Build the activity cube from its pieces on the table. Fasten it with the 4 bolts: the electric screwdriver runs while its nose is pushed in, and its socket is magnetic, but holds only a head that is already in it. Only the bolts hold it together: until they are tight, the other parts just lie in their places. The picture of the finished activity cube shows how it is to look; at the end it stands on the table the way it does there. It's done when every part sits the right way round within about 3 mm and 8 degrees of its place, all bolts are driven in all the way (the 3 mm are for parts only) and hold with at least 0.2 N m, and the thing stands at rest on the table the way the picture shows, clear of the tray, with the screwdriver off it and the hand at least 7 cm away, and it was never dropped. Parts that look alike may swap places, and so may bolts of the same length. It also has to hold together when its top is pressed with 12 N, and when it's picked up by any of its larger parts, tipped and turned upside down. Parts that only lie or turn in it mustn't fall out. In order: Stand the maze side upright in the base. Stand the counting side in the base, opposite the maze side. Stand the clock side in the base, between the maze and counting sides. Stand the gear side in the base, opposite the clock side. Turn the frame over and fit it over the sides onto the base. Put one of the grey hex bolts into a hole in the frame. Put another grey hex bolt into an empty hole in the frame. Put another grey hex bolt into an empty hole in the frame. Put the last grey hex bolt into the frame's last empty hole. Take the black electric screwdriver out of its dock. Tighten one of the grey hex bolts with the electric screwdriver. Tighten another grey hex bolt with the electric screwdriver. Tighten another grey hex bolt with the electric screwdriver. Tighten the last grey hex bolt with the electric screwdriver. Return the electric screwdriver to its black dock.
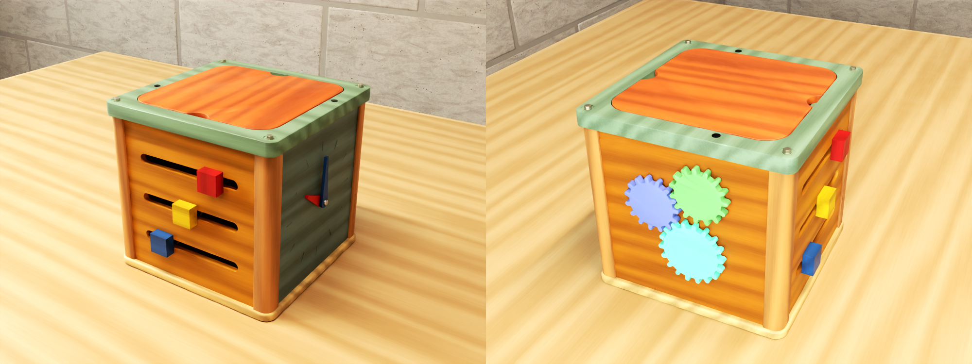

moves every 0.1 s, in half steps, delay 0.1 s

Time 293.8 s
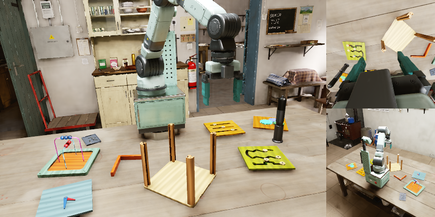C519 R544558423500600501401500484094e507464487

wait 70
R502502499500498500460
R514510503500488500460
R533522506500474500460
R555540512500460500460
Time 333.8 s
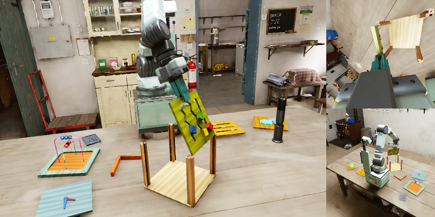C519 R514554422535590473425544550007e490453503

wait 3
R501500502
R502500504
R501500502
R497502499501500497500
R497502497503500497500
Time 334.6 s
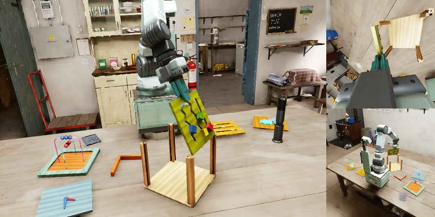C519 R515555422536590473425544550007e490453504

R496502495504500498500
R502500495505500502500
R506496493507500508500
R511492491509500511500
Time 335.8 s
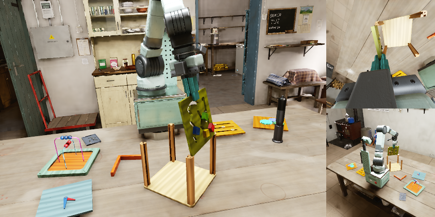C519 R521552416516598490419519556007e501458496

R519498488510500515500
R517500489510500515500
R517502489510500513500
R513504490507500512500
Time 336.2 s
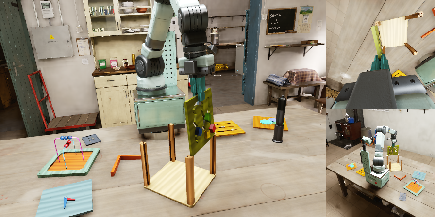C519 R525552414506600496418507557007e507462491

R511504491506500509500
hold
hold
hold
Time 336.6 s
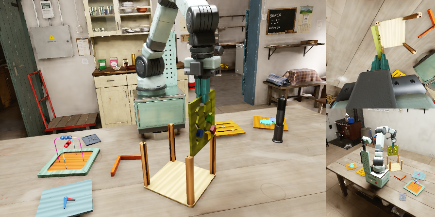C519 R526553412501600500418501557007e511465488

R500500500501500502500
hold
hold
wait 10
R500504500
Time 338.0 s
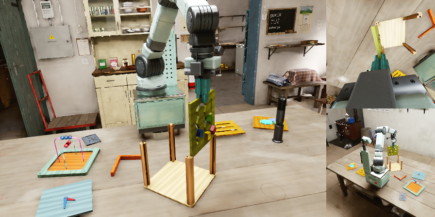C519 R526553412501600500418501557007e511465488

R502518499
R504536498
R504548498501500502500
R503558497
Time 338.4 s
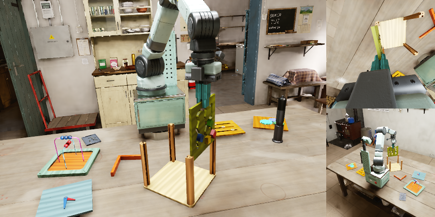C519 R527558412500600500418500557007e512467487

R501566497
R501572497
R500572500
R500576500
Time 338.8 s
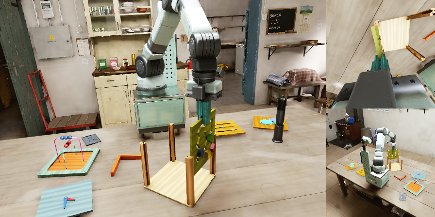C519 R527572412499600500418499557007e515471482

R500576500
R502572499
R500562500
R498550501
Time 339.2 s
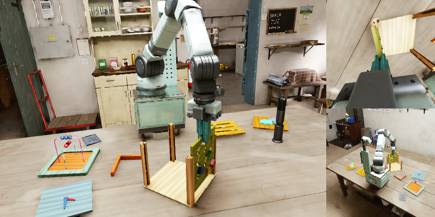C519 R527587412500600500418499557007e517477476

R498534501
R498520501
R500508500
hold
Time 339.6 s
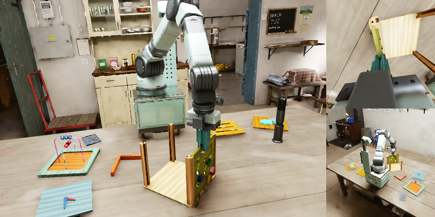C519 R527594412500600500418500557007e518481473

hold
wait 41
R500500500500500500517
hold
hold
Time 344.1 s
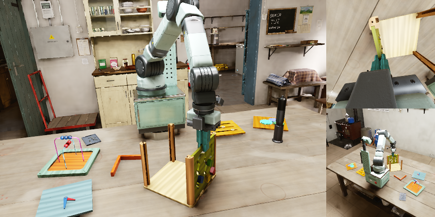C519 R527594412500600500418500557007e518481473

hold
R500498500
R500488500500498500500
R503472501500496500500
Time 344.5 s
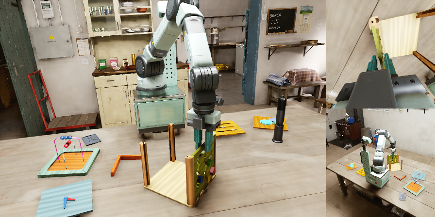C519 R527593412500600500418500557024e518481473

R511460506500488500500
R522456513500478500508
R543462530500462500500
R563470548502448499500
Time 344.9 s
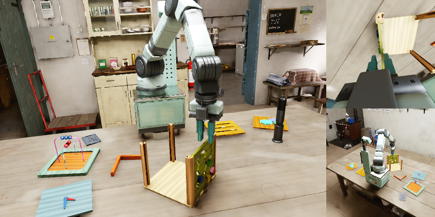C519 R530585414500600500412500547024e517477477

R575482562501442502500
R578492570501442502500
R575500573500444500500
R572502576502444499500
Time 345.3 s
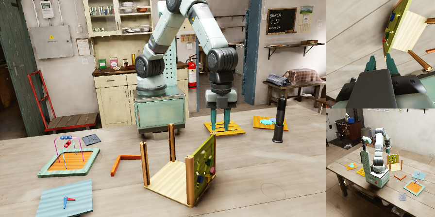C519 R545582427499600500400499508032e520472484

R569506580500446500500
R565510581500446500500
R562514585500446500500
R554518586502448499500
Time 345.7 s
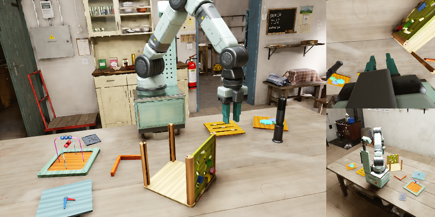C519 R559584444500600500405500468032e523470491

R552520591502446499500
R546518591500446500500
R540518594500448500500
R537522597500446500500
